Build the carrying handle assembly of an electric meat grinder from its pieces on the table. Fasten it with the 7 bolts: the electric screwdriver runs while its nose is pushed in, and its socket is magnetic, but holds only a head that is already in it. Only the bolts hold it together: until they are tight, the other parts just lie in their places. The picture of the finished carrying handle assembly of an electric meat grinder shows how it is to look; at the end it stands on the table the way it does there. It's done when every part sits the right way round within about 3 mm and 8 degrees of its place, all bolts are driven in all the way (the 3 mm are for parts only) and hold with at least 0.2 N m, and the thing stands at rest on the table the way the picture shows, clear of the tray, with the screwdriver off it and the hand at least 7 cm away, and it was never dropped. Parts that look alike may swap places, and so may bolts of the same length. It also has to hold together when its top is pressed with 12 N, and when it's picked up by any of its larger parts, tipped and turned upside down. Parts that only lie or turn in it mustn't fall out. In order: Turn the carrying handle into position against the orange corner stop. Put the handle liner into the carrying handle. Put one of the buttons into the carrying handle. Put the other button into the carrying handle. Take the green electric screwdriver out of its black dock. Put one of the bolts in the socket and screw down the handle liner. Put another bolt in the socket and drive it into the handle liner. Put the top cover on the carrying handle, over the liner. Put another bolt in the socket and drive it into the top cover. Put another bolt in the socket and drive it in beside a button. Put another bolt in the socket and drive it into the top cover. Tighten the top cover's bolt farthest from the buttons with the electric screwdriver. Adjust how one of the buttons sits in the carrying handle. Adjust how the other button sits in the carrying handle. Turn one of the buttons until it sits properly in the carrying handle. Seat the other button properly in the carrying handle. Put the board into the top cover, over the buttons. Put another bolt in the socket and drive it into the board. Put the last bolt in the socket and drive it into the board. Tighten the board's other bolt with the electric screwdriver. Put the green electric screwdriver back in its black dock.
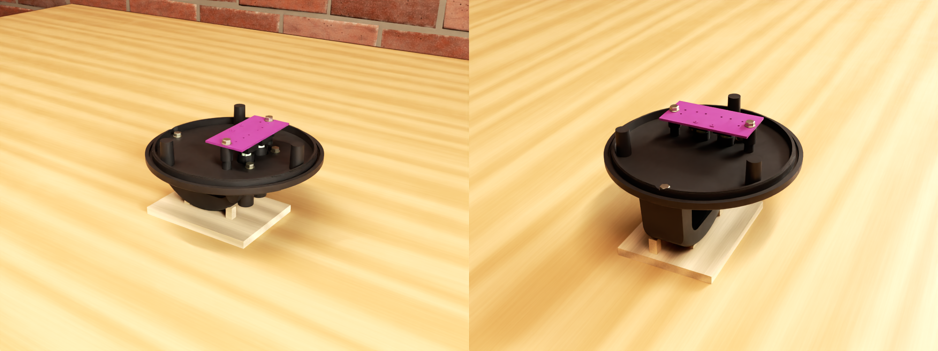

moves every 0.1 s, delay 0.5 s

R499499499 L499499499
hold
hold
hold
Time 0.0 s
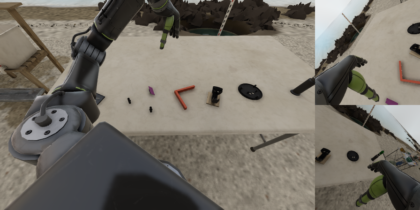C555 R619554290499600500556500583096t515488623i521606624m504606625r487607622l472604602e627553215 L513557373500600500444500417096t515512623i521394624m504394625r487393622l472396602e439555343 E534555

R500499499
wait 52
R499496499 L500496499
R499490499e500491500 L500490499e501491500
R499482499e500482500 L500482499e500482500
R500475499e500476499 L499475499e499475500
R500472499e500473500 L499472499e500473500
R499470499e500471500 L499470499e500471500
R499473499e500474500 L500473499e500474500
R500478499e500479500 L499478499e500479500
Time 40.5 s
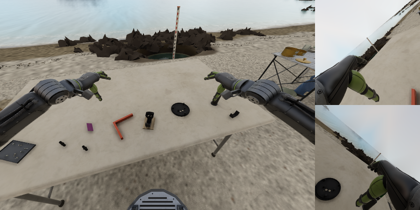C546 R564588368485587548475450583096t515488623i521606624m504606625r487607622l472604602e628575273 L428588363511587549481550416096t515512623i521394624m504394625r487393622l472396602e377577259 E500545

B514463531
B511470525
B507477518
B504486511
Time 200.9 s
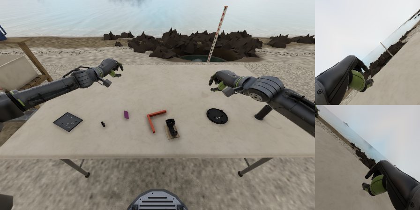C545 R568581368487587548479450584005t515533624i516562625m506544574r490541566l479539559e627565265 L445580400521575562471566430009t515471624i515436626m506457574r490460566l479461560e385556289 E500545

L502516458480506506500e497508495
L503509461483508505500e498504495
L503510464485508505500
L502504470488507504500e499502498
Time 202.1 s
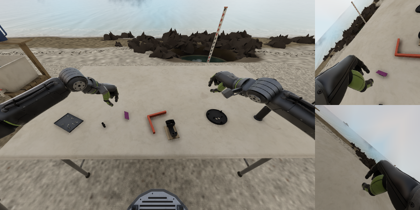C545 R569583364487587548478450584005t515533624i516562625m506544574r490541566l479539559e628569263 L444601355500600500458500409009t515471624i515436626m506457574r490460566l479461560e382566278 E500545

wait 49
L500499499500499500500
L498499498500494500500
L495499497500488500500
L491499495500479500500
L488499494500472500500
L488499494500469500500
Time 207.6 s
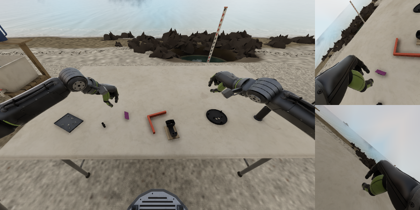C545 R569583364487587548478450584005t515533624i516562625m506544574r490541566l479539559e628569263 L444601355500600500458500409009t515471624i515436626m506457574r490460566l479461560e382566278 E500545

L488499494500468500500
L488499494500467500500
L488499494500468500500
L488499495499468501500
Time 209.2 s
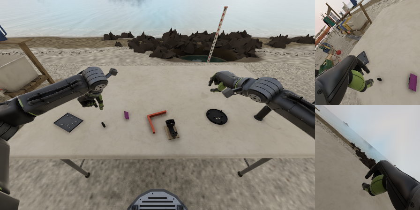C545 R568582368488587548479450584005t515533624i516562625m506544574r490541566l479539559e627568266 L424600351500600500595499467009t515471624i515436626m506457574r490460566l479461560e389555295 E500545

L500529500e506496505
L500534500e507501506
L500533500
L500533499
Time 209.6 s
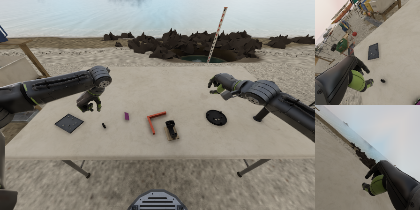C545 R569586364487587548478450584005t515533624i516562625m506544574r490541566l479539559e628572263 L421607346500600500600500506009t515471624i515436626m506457574r490460566l479461560e394550293 E500545

L499531498
L499525498
L500520498
L500512499e504504503
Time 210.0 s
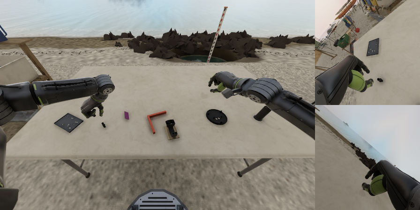C545 R569583364487587548478450584005t515533624i516562625m506544574r490541566l479539559e628569263 L421618346500600500600500509009t515471624i515436626m506457574r490460566l479461560e397549296 E500545

L500506500
L500502500
hold
hold
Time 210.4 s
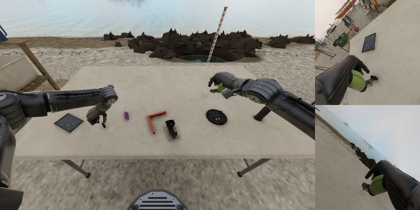C545 R569584364487587548478450584005t515533624i516562625m506544574r490541566l479539559e628569262 L421631346500600500600500509009t515471624i515436626m506457574r490460566l479461560e398555297 E500545

hold
hold
hold
hold
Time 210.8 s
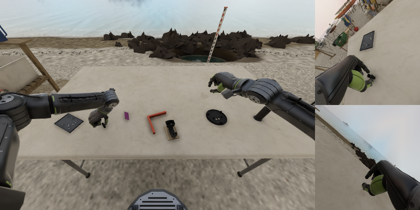C545 R569584364487587548478450584005t515533624i516562625m506544574r490541566l479539559e628569262 L421634346500600500600500509009t515471624i515436626m506457574r490460566l479461560e399556298 E500545

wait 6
Lt500496501i500506500
hold
Lt500495500i501506500
Lt500494500i501506500
Lt500494500i501506500
Lt500497499i500504499
L500499499t500497498i500505498m500500498r500500498l500500498
Lm500500497r500500497
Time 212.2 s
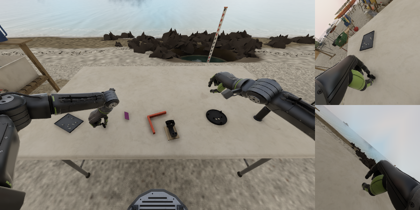C545 R569584364487587548478450584005t515533624i516562625m506544574r490541566l479539559e628569262 L421634346500600500600500509004t515468625i516441626m506457574r490460566l479461560e399556298 E500545

Li501504498m500500497l500500497
Lm500500497r499499498
Lt501496499i501503499r499499498l500499498
Li500503499m500500498
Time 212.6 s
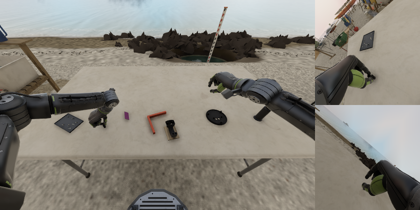C545 R569584364487587548478450584005t515533624i516562625m506544574r490541566l479539559e628569262 L421634346500600500600500509001t515466625i516443626m506457574r490460566l479461560e399556298 E500545

Lr500500499
hold
hold
L499497499
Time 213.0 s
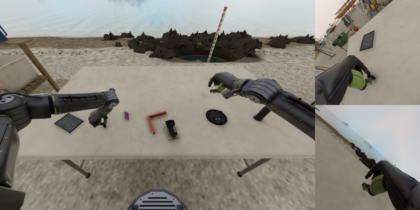C545 R569584364487587548478450584005t515533624i516562625m506544574r490541566l479539559e628569262 L421634346500600500600500509001t515466624i516443625m506456571r490459563l479461557e399556298 E500545

L499492499
L499483498
L499475498
L500476499
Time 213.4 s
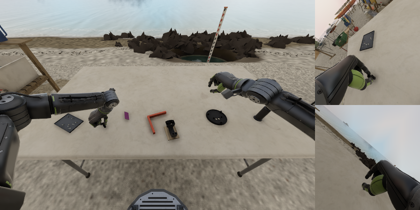C545 R569584364487587548478450584005t515533624i516562625m506544574r490541566l479539559e628569262 L421634346500600500600500509001t515466624i516443626m506456569r490459561l479460556e399556298 E500545

L500481499
L500490499
hold
hold
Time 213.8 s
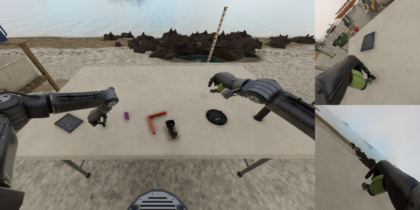C546 R569584364487587548478450584005t515533624i516562625m506544574r490541566l479539559e628569262 L421629346500600500600500509001t515466624i516443626m506456569r490459561l479460556e397553296 E500545

L499499499
hold
hold
hold
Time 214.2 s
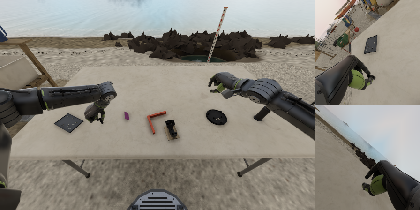C545 R569584364487587548478450584005t515533624i516562625m506544574r490541566l479539559e628569262 L421623346500600500600500509001t515466624i516443626m506456569r490459561l479460556e396551296 E500545

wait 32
L500496499
L500489499
L501481499500501500500
L505475499501504499500e499486498
L515475499502509499500
L528482499502515499500
L538490500503521498500
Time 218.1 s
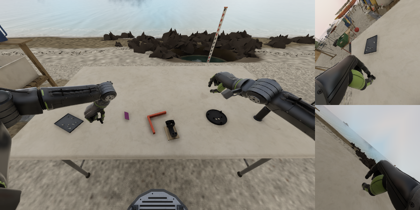C545 R569584364487587548478450584005t515533624i516562625m506544574r490541566l479539559e628569262 L421622346500600500600500509001t515466624i516443626m506456569r490459561l479460556e396550296 E500545

L543496500503525497500
L545499500503527497500e511496508
L546501500503527496500
L546500500503527495500
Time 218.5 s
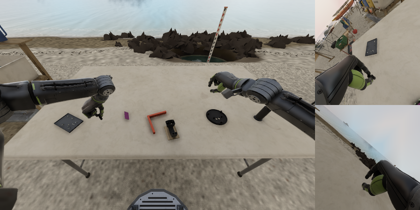C546 R569584364487587548478450584005t515533624i516562625m506544574r490541566l479539559e628569262 L425612346501600502600499499001t515466624i516443626m506456569r490459561l479460556e397545295 E500545

L547500500502526495500e512499508
L546499500502526495500
L546499501502527495500
L544499501501527495500
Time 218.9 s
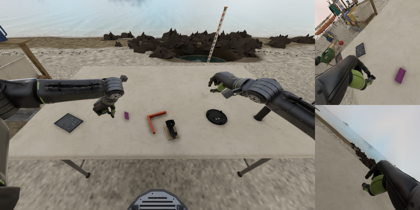C545 R569583364487587548478450584005t515533624i516562625m506544574r490541566l479539559e628569262 L444611346506600505593496463001t515466624i516443626m506456569r490459561l479460556e401543299 E500545

L545499502501526495500e513501507
L545500502500526494500
L545500500500527494500
L545498500500527495500e515503508
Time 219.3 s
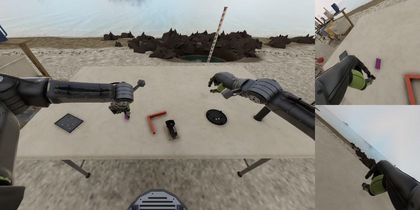C545 R569584364487587548478450584005t515533624i516562625m506544574r490541566l479539559e628569262 L465612347514599503571492430001t515466624i516443626m506456569r490459561l479460556e406544302 E500545

L544499501499526495500
L544499502498526495500
L545499502497526495500e522506508
L542500501498524495500
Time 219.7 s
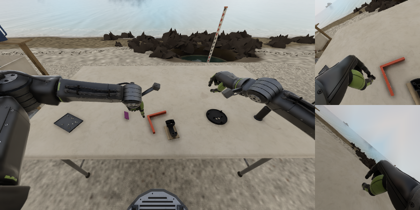C545 R569583364487587548478450584005t515533624i516562625m506544574r490541566l479539559e628569263 L485611347522598496537488408001t515466624i516443626m506456569r490459561l479460556e412545305 E500545

L534506501498520496500
L523510501499514497500
L512512501
L504510500500502499500
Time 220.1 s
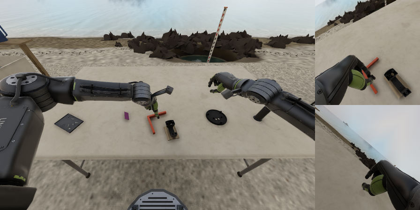C545 R569584364487587548478450584005t515533624i516562625m506544574r490541566l479539559e628570263 L505612347524596485497485401001t515466624i516443625m506456569r490459561l479460556e421548309 E500545

hold
hold
hold
hold
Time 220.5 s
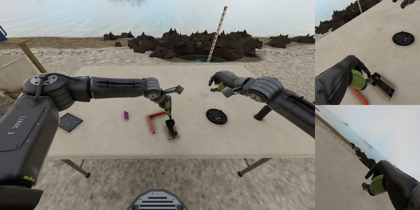C545 R568582368487587548479450584005t515533624i516562625m506544574r490541566l479539559e626569266 L517614351523594476470483406001t515466624i516443625m506456569r490459561l479460556e427551315 E500545

hold
hold
hold
hold
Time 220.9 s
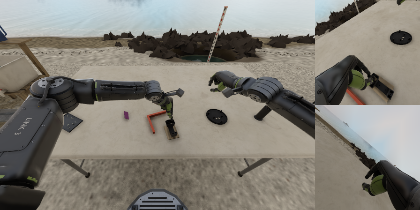C545 R568582368487587548479450584005t515533624i516562625m506544574r490541566l479539559e626569266 L518616351523594476470483406001t515466624i516443625m506456569r490459561l479460556e427552315 E500545

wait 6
L499499499
hold
hold
hold
Lt501495499
hold
Lt500496499
hold
hold
L499499499
L499502499
L499504499
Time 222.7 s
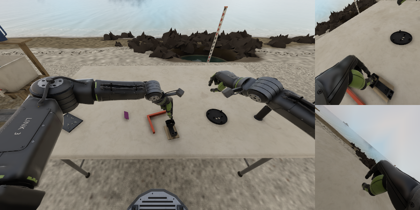C545 R568582368487587548479450584005t515533624i516562625m506544574r490541566l479539559e626569266 L518616351523594475470483406001t516466624i516443626m506456569r490459561l479460556e427552315 E500545

L499506499
L499507499
L499507499t501496499
L499506499
